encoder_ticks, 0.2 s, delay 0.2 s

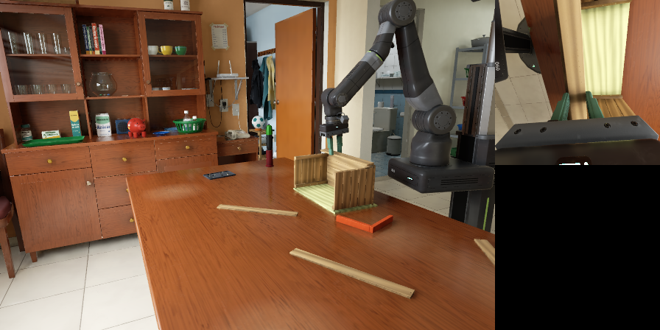R joints 0 32 105 -2 49 -103, 434 -70 937, -10 -3 -99, 96 25 -10, 31. Torso joints 483. Base. Camera 917 1234 1210, -8 -97 -23, -100 9 -3
2045,2410,3244,2023,2604,878,31,483,0,0,2048

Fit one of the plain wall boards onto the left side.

2046,2413,3246,2024,2599,877,20,483,0,0,2048
